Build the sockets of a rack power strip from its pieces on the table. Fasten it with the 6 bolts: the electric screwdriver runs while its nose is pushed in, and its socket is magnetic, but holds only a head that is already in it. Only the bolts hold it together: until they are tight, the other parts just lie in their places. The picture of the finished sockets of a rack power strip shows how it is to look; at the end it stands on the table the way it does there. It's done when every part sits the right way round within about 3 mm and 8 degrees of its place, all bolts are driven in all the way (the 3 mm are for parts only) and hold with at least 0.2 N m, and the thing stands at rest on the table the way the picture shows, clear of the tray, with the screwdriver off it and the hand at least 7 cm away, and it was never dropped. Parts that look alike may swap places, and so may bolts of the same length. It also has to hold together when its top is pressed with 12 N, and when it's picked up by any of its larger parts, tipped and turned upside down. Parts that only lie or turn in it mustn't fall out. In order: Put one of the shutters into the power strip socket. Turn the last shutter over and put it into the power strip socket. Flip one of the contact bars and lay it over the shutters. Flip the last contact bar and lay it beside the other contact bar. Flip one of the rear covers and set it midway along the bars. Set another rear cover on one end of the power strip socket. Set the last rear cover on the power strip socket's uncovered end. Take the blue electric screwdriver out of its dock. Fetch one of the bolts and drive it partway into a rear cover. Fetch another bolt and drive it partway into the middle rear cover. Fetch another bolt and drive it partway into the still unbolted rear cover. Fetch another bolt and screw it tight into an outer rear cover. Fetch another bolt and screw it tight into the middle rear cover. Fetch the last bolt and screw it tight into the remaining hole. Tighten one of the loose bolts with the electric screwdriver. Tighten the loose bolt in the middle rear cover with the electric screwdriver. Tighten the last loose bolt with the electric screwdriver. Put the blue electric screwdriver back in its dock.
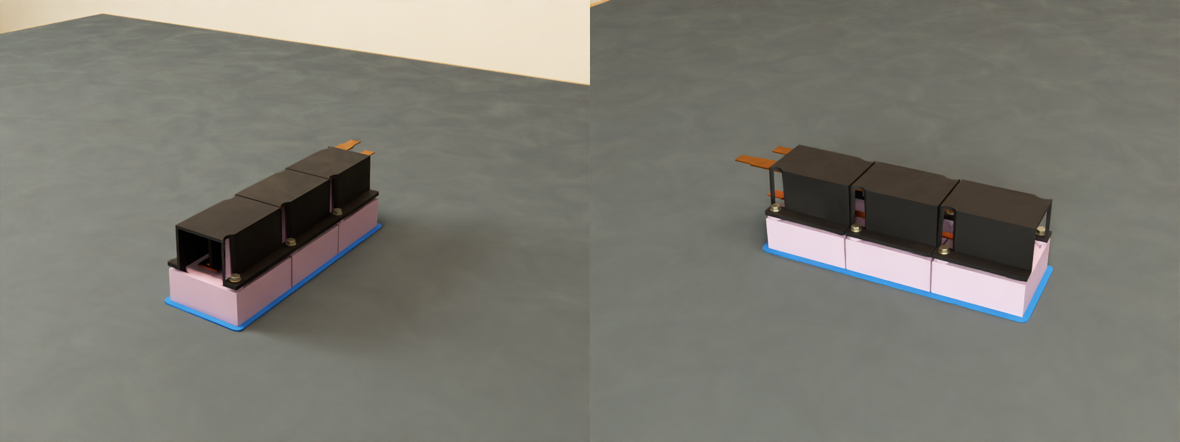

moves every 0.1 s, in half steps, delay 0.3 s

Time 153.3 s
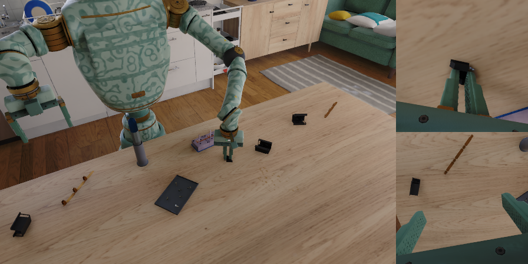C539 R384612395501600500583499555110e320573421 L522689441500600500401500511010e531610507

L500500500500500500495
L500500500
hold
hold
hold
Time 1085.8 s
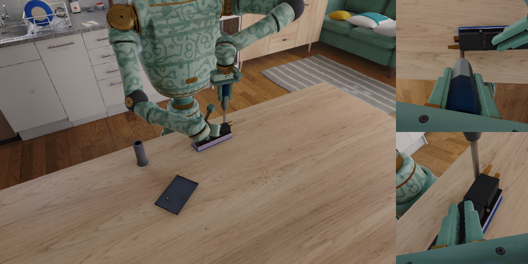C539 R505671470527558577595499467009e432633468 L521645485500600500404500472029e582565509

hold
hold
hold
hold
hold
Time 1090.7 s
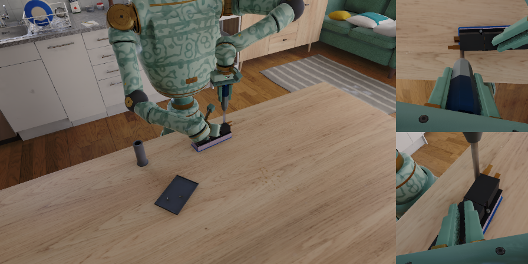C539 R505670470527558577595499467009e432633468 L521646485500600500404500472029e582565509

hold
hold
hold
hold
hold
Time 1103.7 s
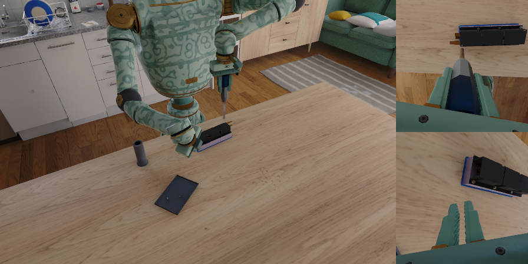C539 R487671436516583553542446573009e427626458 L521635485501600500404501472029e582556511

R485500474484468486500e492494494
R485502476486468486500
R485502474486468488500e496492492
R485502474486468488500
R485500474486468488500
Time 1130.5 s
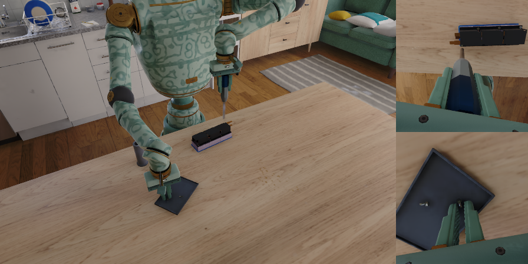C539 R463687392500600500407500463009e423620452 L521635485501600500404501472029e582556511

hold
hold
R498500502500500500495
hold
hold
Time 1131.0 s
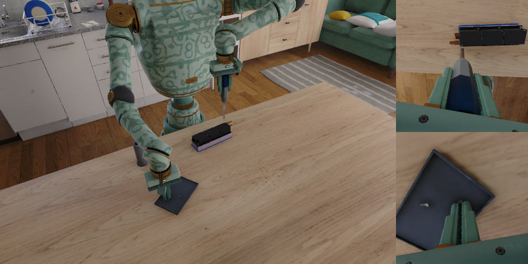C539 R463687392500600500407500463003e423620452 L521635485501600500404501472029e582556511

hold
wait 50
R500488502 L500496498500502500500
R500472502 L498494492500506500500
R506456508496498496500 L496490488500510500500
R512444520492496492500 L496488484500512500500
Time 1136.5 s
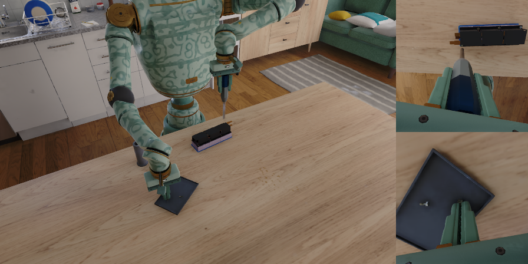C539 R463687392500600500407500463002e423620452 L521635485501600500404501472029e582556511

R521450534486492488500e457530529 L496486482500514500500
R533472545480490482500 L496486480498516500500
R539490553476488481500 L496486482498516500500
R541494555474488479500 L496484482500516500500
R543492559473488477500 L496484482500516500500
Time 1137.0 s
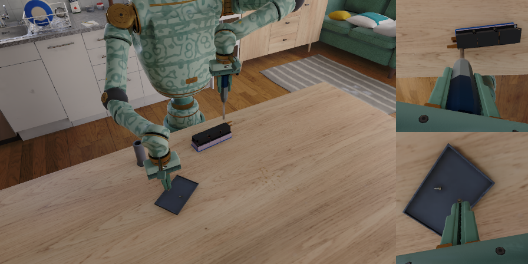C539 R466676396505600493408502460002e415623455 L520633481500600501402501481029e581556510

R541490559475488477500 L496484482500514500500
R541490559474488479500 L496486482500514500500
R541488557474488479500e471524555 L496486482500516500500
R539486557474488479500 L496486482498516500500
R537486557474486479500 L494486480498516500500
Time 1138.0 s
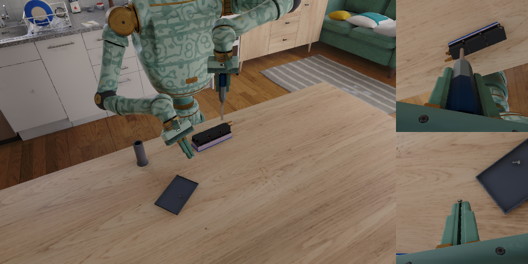C539 R486670426546576455423510438002e396637482 L518627471500600500401500511029e577556506

R539484561472488479500 L496486480498514500500
R539486559473488477500 L496486482498514500500
R539488561473488477500 L498486482500516500500
R537488563474488479500 L496486482500516500500
R535486563474488479500 L494484482500516500500
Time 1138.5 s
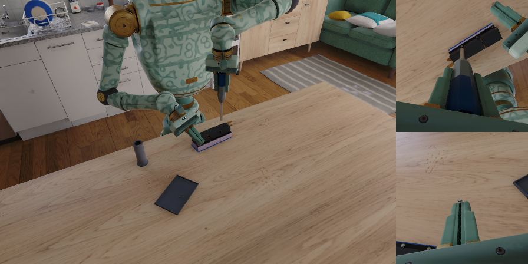C539 R497666442565552445432508427002e393641498 L517623465500600500403500525029e575556504

R539488551476488481500 L494486482500514500500
R545496531480490484500 L496490482500514500500
R542502511486494488500 L498498486498512500500
R534506495 L500504492
R520506494 L500504500
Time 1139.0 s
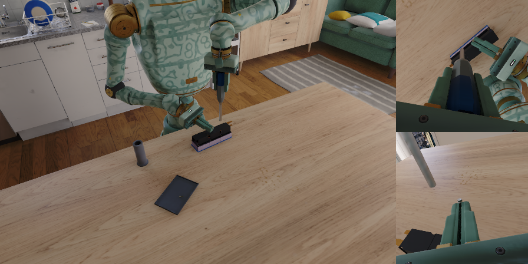C539 R507663458579524444442502419002e397644516 L516620460500600500408500539029e572556502

R506502496
hold
hold
hold
hold
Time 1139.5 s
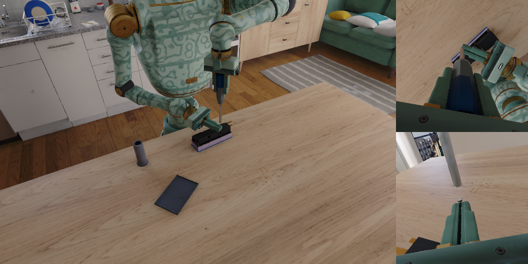C539 R515664458581517445444500417002e405646520 L516621457500600499410500544029e571557501

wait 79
L500502502
L500510502502498500500
L502518502502496500500
L500520504
L500516504
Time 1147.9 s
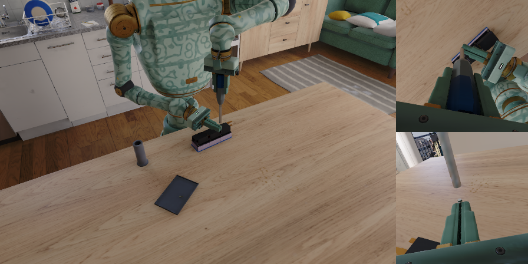C539 R514664458581517444444500417002e405646520 L516621458500600499410500543029e571557501

R500498500 L500510502
L500504500
hold
hold
hold
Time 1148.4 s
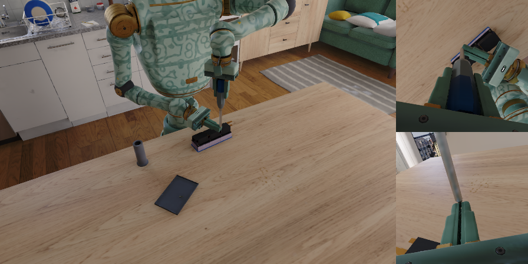C539 R514664458581517444444500417002e405646520 L516626458500600500409500542029e571560501

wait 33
L500498500500508500500
L500498500500518500500
L500500500498524500500
L500500502498524500500
L500500502500522500500
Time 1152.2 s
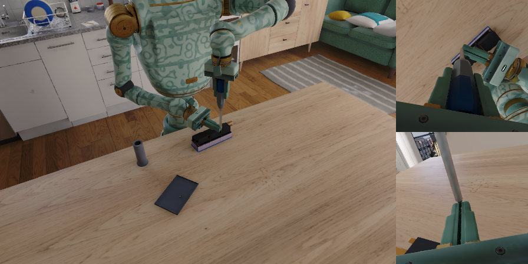C539 R514664458581517444444500417002e405646519 L516626458500600500410500544029e571560501

L498498502500522500500
L498498500500524500500e500516498
Re502500504 L498498498500520500500
L500498498500502502500
L500496500500482502500
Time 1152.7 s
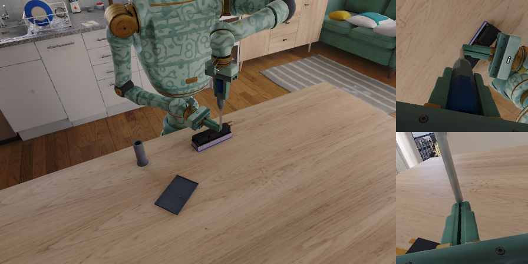C539 R514664458581517444444500417002e405646519 L516626457500600499423501564029e572563501

L498498502500472500500
L498496502500468500500
L498496500498466500500
L500496500498470502500
L500498500500488502500
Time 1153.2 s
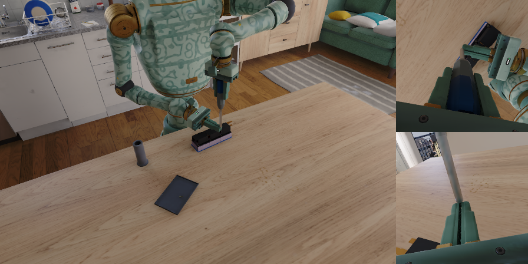C539 R514664458581517445444500417002e405646520 L516626457501600500418500557029e571563501

L498498502500504500500
L498498502498508500500
hold
L500498500500500502500
hold
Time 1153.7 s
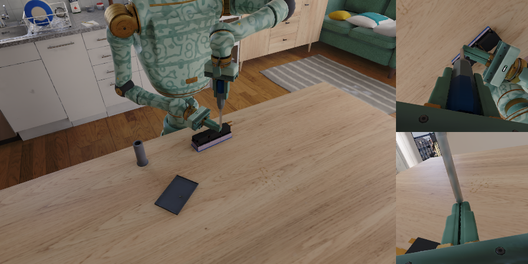C539 R514664458581517444444500417001e405646520 L516626458501600500411501546029e571561501

hold
hold
hold
hold
hold
hold
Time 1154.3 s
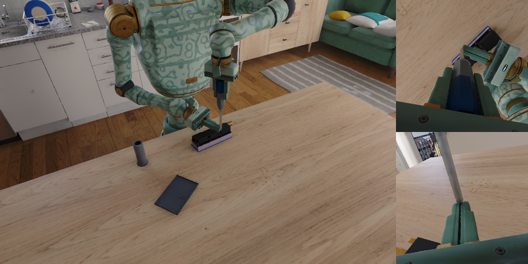C539 R514664458581517444444500417001e405646520 L516626458500600500411500546029e571562501

hold
hold
hold
hold
hold
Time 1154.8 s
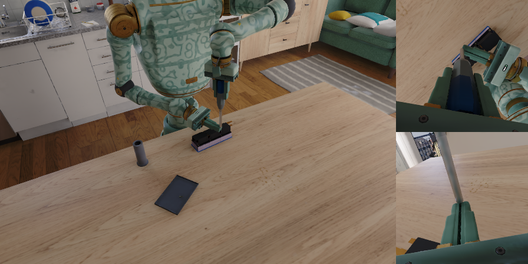C539 R514664458581517444444500417002e405646520 L516626458500600500411500546029e571562501

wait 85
R500500502500500500514
R500500502500500500508
hold
hold
R498498500 L500496502
R488498506 L500488504500498498500
R476496517500498502500 L498480506500496498500
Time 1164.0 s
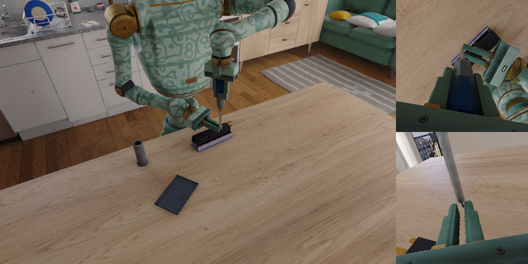C539 R514664458581517444444500417009e405646520 L516626458500600500411500546029e571562501

R461496523502492506500 L494488514500486500500
R451496525504486510500 L491500524500474500500
R454500515506480516500 L489508528500468500500
R462504505506474520500 L489512530500466500500
R466508499506472522500 L489512528502466500500
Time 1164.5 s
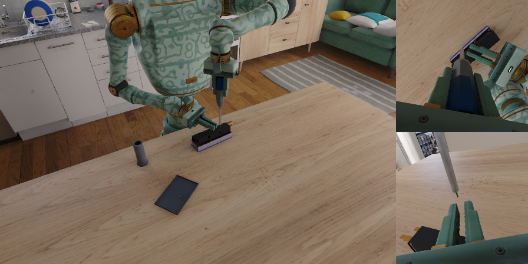C539 R508663462583520448447499415009e398644519 L515624460500600500408500539029e572559501

R466508499507472524500 L489512528502468500500
R466506499509472524500 L489510530500468500500
R466506499508472522500 L489510532500468502500
R464506499506472522500 L489510530500468502500
R466508497506472522500 L489512528500468500500
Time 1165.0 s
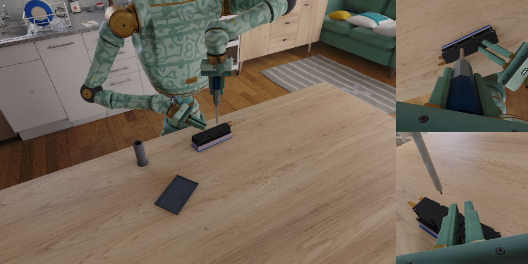C539 R498665463587539470468496405009e380632489 L512628468501600500400501509029e571556502

R482516494506478520500 L489516528500468500500e494500496
R504524494504484514500 L491520528500470500500
R518522498 L494522518500480500500
R518514500502496502500 L498520508
R510506500 L498514504
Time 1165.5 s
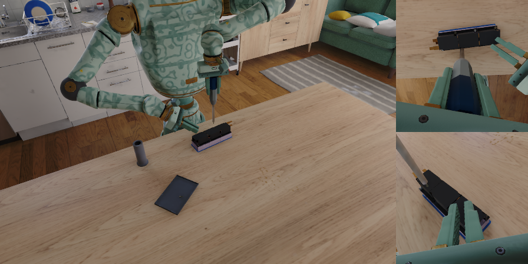C539 R491668462582556491490499400009e376614465 L508633476500600500402500478029e571555502

R504500500
hold
hold
hold
R500500500
hold
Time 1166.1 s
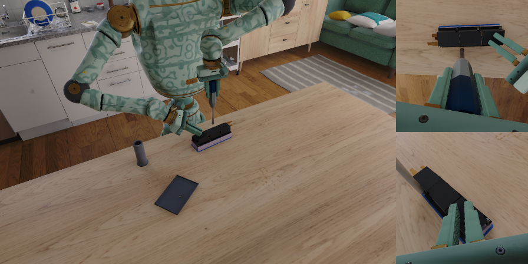C539 R494671462582557494493500400009e381615460 L508637478500600500404501472029e570557501

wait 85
L500500500
L500504500
L500508500
L500508500
L500508500
L500508502
L502510502
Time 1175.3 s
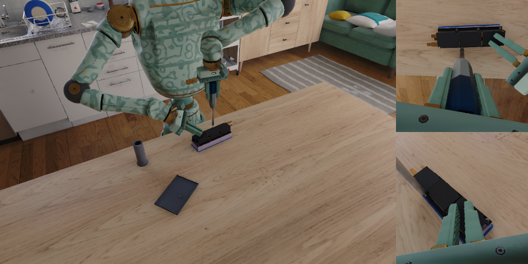C539 R494671462582557494493500400009e381615460 L508638478500600500404500473029e570558501

L502510500
L502508498500498500500
L500508500
L500508502
L500506502
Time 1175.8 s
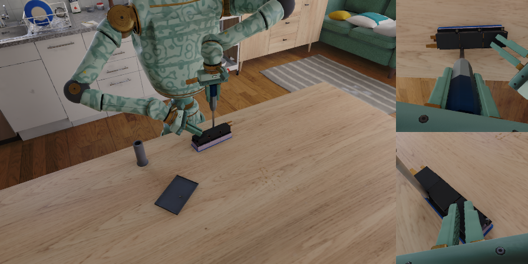C539 R494671462582557494493500400009e381615460 L508641478501600500404501472029e570560500

L500504500
L500504500
hold
L498500502
hold
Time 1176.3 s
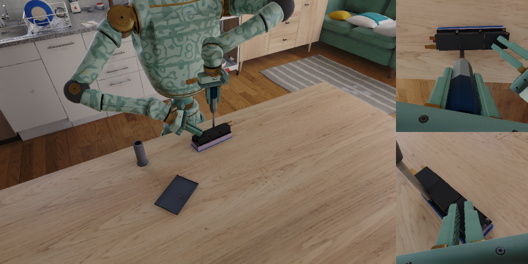C539 R494671462582557494493500400009e381615460 L508644477500600500404501472029e570562500

L500500500
L500500500
L500500502
L500500502
L500500500
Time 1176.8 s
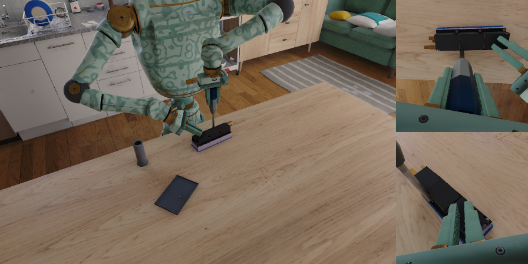C539 R494671462582557494493500400009e381615460 L508644477501600500404501472029e570562500

L500500500
L498500500
L498500500
L500502502
hold
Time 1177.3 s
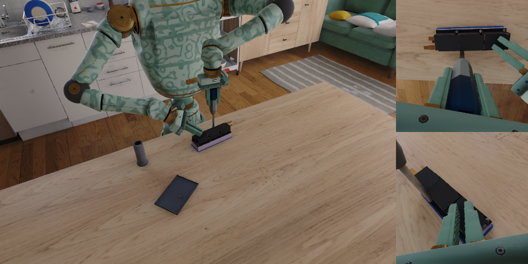C539 R494671462582557494493500400009e381615460 L508645477500600500404501472029e570563500

L500498500
L500498500
hold
hold
hold
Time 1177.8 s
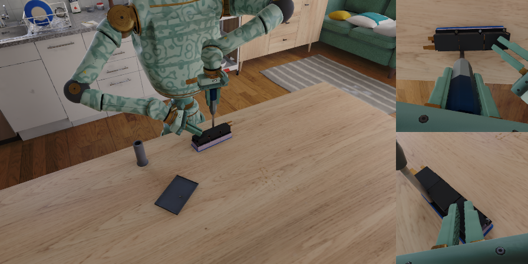C539 R494671462582557494493500400009e381615460 L508645477500600500404500472029e570563500

hold
hold
hold
hold
hold
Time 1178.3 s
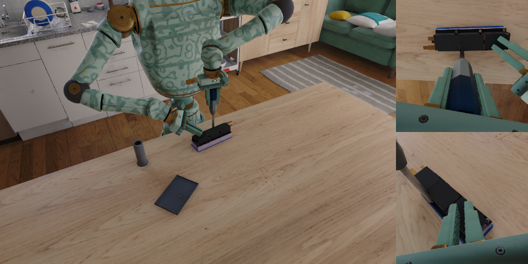C539 R494671462582557494493500400009e381615460 L508645477500600500404500472029e570563500

hold
hold
hold
hold
hold
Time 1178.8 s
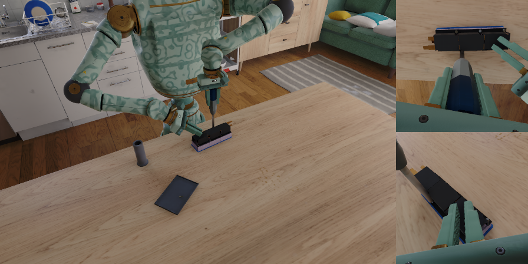C539 R494671462582557494493500400009e381615460 L508645477500600500404501472029e570563500

hold
hold
hold
hold
hold
hold
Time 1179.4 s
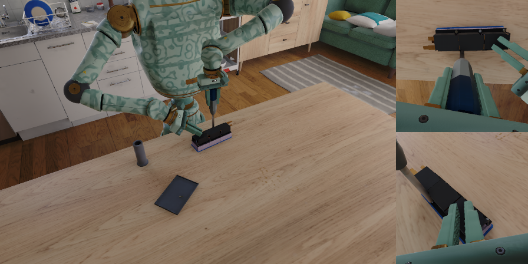C539 R494671462582557494493500400009e381615460 L508645477500600500404501472029e570563500

hold
hold
hold
hold
hold
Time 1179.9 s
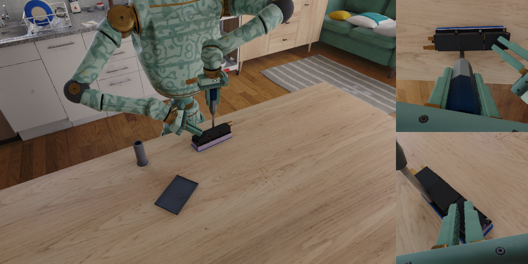C539 R494671462582557494493500400009e381615460 L508645477500600500404501472029e570563500

hold
hold
hold
hold
hold
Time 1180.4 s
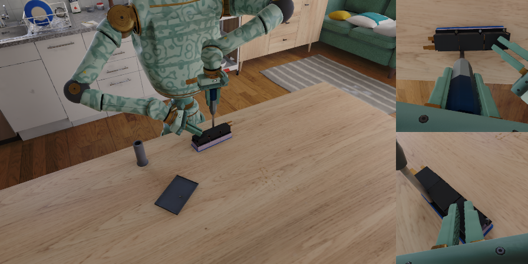C539 R494671462582557494493500400009e381615460 L508645477500600500404501472029e570563500

hold
hold
hold
hold
hold
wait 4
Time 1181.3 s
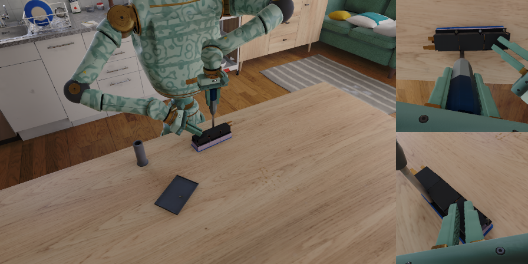C539 R494671462582557494493500400009e381615460 L508645477500600500404501472029e570563500

hold
hold
hold
hold
hold
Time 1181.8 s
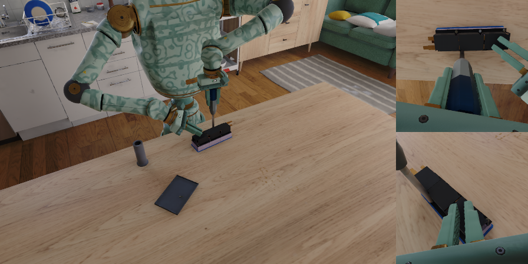C539 R494671462582557494493500400009e381615460 L508645477500600500404501472029e570563500

hold
hold
hold
hold
hold
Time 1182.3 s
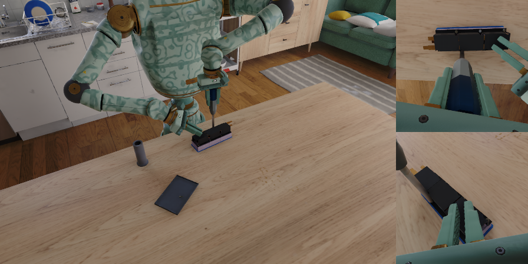C539 R494671462582557494493500400009e381615460 L508645477500600500404501472029e570563500

hold
hold
hold
hold
hold
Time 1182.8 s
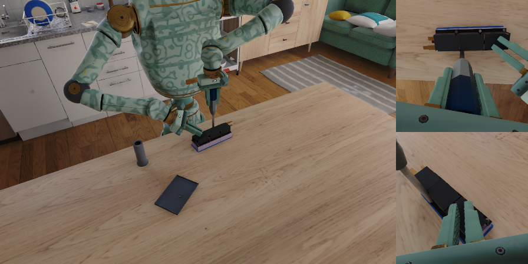C539 R494671462582557494493500400009e381615460 L508645477500600500404501472029e570563500

hold
hold
hold
hold
hold
hold
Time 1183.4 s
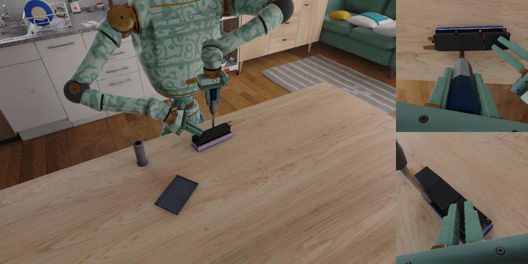C539 R494671462582557494493500400009e381615460 L508645477500600500404501472029e570563500

hold
hold
hold
hold
hold
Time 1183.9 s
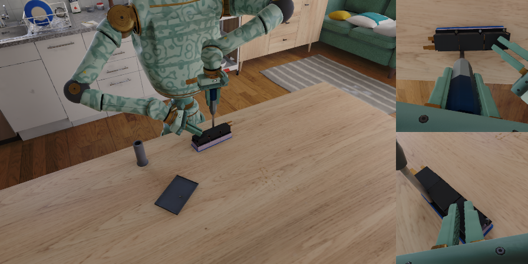C539 R494671462582557494493500400009e381615460 L508645477500600500404501472029e570563500

hold
L500494502
hold
hold
hold
hold
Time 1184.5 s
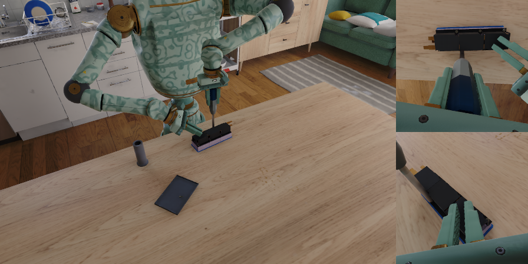C539 R494671462582557494493500400009e381615460 L508645477500600500404501472029e570563500

L500498500
L500500500
L500502502
hold
L500500502
L500500500
L500502500
L500498502
hold
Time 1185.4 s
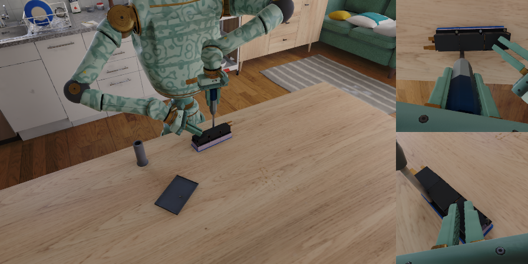C539 R494671462582557494493500400009e381615460 L508645478501600500404501472029e570563500

hold
L500498500
hold
hold
hold
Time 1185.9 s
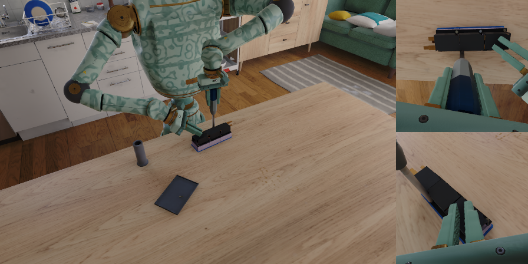C539 R494671462582557494493500400009e381615460 L508645478500600500404500472029e570563500

hold
hold
hold
hold
hold
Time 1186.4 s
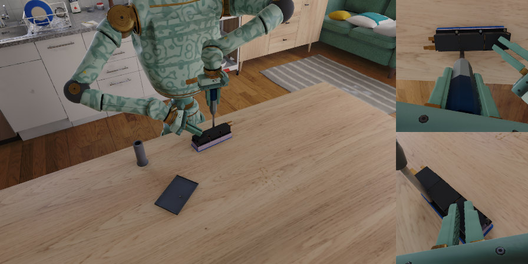C539 R494671462582557494493500400009e381615460 L508645477500600500404501472029e570563500

hold
hold
hold
hold
hold
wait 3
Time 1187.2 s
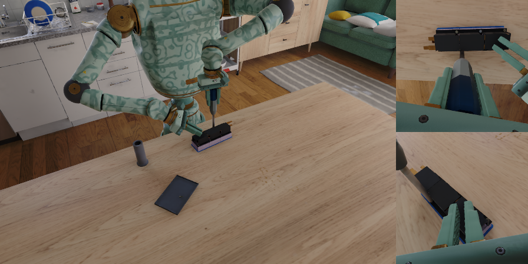C539 R494671462582557494493500400009e381615460 L508645477500600500404501472029e570563500

hold
hold
hold
hold
hold
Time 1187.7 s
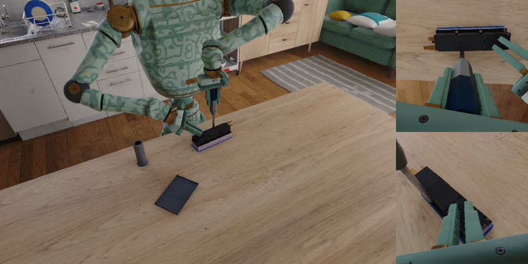C539 R494671462582557494493500400009e381615460 L508645477500600500404501472029e570563500

hold
hold
hold
hold
hold
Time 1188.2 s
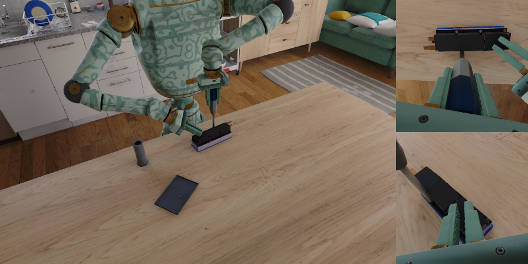C539 R494671462582557494493500400009e381615460 L508645477500600500404501472029e570563500

hold
hold
hold
hold
hold
